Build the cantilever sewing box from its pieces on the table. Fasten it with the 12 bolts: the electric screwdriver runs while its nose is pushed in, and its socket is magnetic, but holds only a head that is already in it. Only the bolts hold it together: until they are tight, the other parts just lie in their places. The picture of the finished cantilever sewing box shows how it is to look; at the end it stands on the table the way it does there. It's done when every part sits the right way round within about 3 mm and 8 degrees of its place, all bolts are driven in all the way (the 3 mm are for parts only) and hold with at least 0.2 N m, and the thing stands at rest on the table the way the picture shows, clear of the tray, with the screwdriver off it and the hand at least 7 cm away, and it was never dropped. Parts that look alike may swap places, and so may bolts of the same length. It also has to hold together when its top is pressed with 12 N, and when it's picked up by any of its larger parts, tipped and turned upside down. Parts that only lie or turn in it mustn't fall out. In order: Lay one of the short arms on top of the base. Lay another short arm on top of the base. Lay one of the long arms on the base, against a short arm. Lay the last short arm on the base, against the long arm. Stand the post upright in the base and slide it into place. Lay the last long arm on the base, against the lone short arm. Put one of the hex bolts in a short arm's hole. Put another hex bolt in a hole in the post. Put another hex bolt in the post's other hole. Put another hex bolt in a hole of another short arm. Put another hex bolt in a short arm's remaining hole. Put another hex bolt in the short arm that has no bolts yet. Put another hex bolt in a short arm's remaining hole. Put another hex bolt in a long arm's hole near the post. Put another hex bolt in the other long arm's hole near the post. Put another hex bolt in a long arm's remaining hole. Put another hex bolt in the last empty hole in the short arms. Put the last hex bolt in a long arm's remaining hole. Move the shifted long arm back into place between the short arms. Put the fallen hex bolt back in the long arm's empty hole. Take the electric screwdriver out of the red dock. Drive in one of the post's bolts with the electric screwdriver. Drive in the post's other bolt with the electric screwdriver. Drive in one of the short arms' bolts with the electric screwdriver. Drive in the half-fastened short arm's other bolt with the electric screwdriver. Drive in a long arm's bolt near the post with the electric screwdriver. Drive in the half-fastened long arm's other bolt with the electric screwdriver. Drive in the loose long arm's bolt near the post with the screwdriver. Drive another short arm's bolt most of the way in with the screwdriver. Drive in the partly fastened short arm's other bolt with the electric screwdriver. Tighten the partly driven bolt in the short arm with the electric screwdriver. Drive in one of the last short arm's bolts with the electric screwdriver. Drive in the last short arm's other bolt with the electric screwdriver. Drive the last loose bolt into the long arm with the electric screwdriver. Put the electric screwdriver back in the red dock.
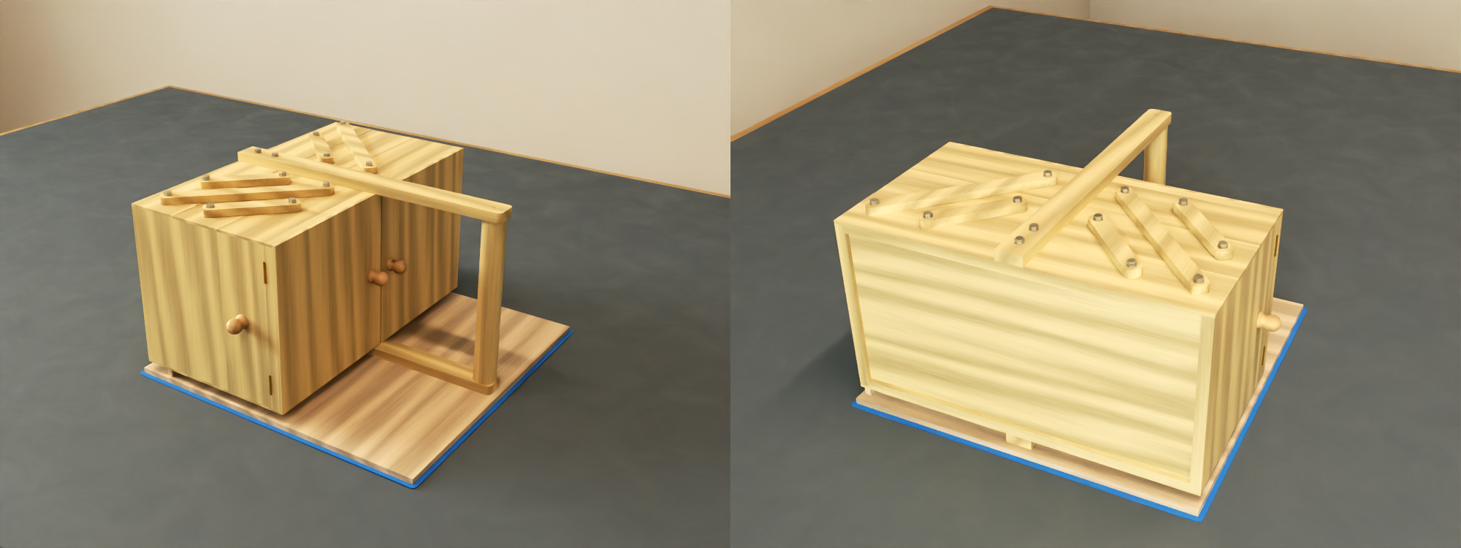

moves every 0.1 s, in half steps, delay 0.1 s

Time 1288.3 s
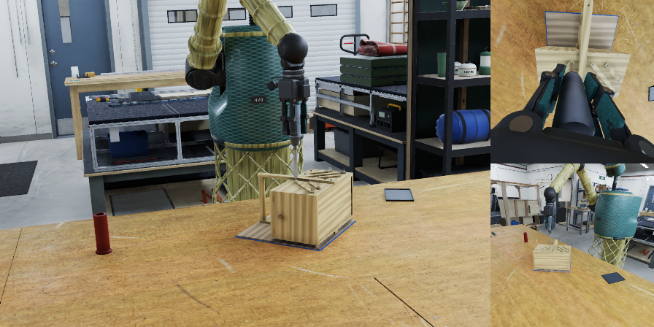C513 R535574684500600500571500571032e484450771

hold
hold
hold
hold
hold
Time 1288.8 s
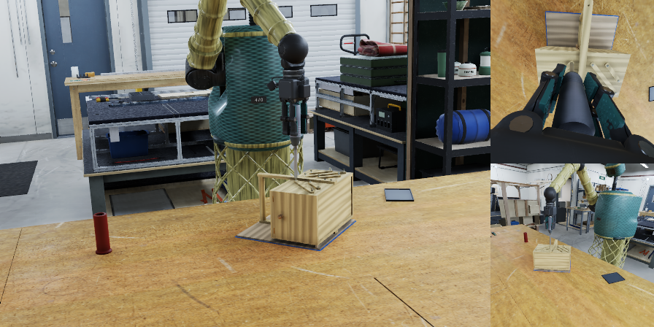C513 R535574684499600500571500571032e485450771

hold
Re512498504
hold
hold
R502500502
